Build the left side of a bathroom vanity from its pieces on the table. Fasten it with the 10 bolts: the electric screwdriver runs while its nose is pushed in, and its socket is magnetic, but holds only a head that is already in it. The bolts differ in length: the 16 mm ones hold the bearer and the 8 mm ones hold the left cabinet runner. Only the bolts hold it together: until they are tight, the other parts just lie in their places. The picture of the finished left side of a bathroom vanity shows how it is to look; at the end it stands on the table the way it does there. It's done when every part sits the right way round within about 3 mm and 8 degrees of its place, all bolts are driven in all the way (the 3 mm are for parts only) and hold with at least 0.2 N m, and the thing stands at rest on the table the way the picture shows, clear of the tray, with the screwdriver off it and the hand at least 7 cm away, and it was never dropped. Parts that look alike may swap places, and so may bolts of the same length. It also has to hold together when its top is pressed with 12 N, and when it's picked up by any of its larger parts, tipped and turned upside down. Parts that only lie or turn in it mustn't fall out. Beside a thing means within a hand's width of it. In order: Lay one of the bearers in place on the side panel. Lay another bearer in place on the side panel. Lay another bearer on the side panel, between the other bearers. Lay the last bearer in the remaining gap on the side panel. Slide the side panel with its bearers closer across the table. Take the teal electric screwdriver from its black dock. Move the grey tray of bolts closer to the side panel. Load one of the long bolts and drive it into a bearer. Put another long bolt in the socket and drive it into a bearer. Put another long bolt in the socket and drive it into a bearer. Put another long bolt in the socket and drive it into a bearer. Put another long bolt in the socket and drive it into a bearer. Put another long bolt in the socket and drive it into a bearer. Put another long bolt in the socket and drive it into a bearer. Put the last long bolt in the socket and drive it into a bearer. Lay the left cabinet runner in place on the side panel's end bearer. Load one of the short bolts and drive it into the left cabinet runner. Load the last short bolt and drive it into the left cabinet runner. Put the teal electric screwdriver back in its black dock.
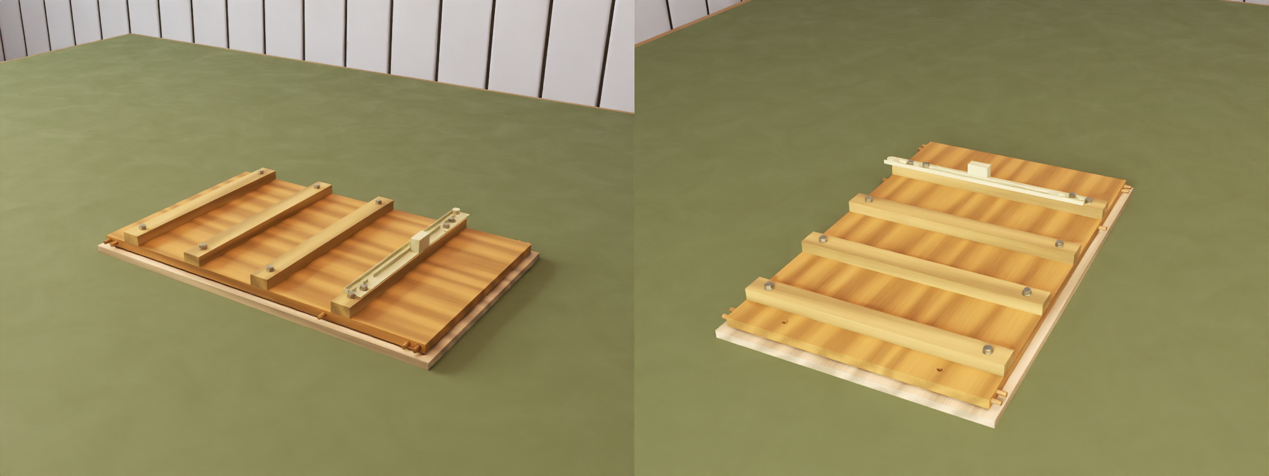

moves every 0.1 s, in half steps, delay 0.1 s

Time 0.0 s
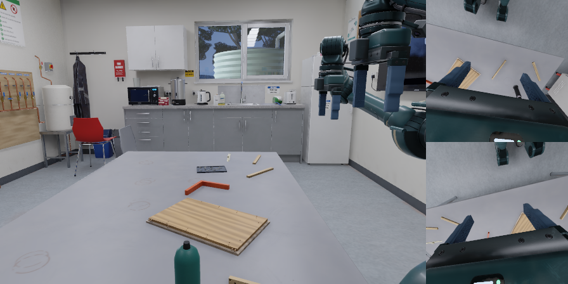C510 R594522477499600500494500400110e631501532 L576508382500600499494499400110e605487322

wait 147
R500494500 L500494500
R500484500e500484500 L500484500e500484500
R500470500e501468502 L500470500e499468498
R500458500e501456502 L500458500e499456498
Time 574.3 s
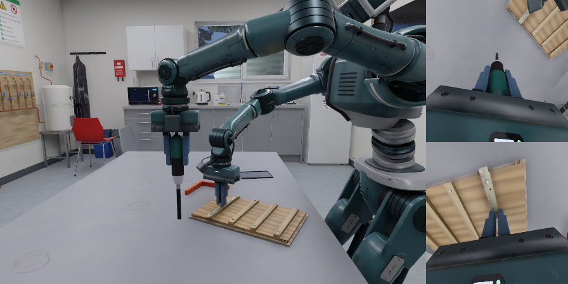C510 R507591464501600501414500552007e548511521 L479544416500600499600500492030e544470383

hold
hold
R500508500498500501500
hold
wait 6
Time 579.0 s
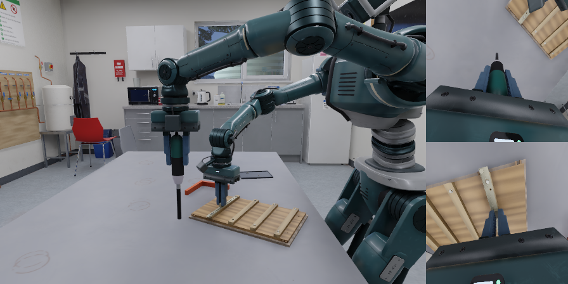C510 R507591464500600500414500552007e548511522 L479544416500600499600500492030e544470383

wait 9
R499506498
R498506496
hold
R498506496500498500500
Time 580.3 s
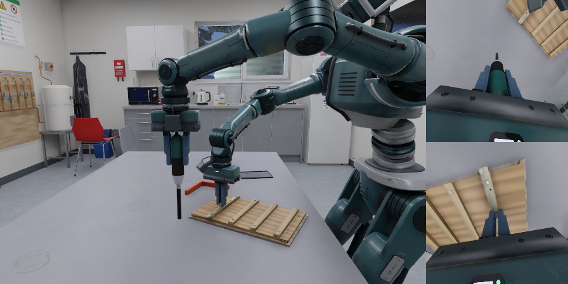C510 R507591464501600500414501552007e548511521 L479544416500600499600500492030e544470383

R498506495
R499506494498502501500
R502506495
R501508497500500500500
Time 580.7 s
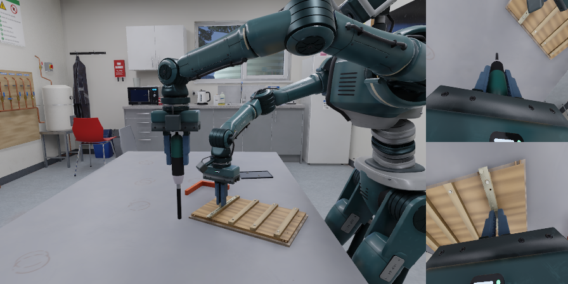C510 R507591464501600500415500552007e548511521 L479544416500600499600500492030e544470383

R502508499
R503506501
R502506504
R500508504500502500500
hold
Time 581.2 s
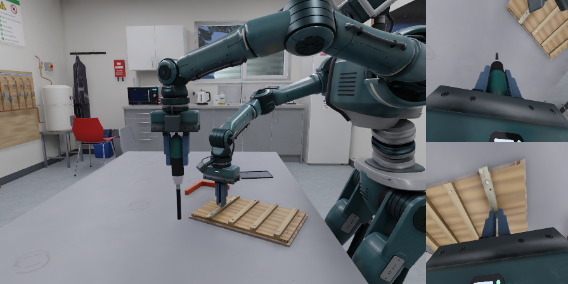C510 R507591464501600500415500552007e548511521 L479544416500600499600500492030e544470383

R501508502500500500500
R503508501500498500500
R504508500500496500500
R502508499
R499508498
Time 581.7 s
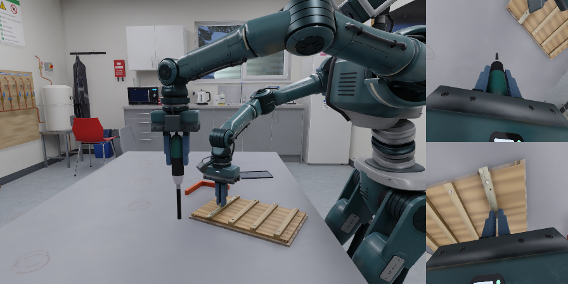C510 R507591464500600500414500551007e548511521 L479544416500600499600500492030e544470383

R497508497
hold
hold
R500506496498504501500
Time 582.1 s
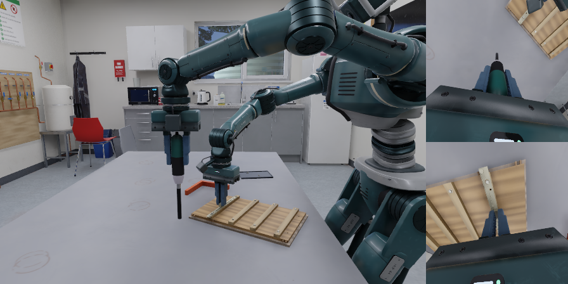C510 R507591464501600500414500551007e548511521 L479544416500600499600500492030e544470383

R501506497
R503506501498500501500
R502506504
R500506504500502500500
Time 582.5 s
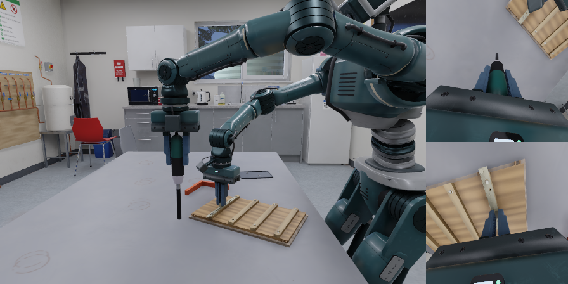C510 R507591463500600500415500552007e548511522 L479544416500600499600500492030e544470383

hold
R503506501500500500500
R504506500500496500500
R504506500
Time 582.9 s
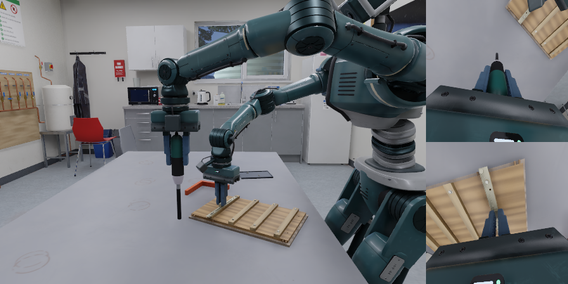C510 R507591464500600500415500552007e548511522 L479544416500600499600500492030e544470383

R504506498
R502506499
R500506500499500498500
hold
hold
